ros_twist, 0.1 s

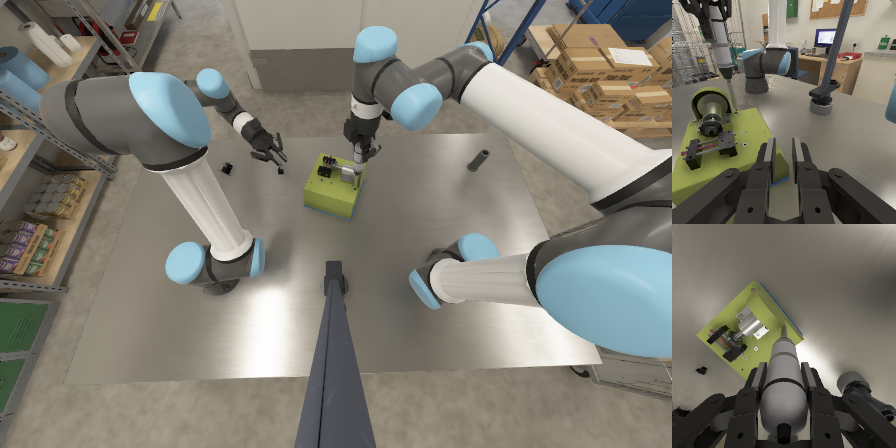R 349 -90 310, -1 0 -100, -87 -50 1, 34. L 421 181 205, -69 -69 -23, -70 71 -1, 17. Camera -102 -2 840, 39 -1 -92, -3 -100 0

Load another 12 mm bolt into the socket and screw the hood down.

right_twist: {linear: {x: 0.010, y: -0.005, z: -0.011}, angular: {x: 0.00, y: 0.00, z: 0.00}}
right_gripper: {position: 0.025}
left_twist: {linear: {x: 0.000, y: 0.000, z: 0.000}, angular: {x: 0.00, y: 0.00, z: 0.00}}
left_gripper: {position: 0.017}
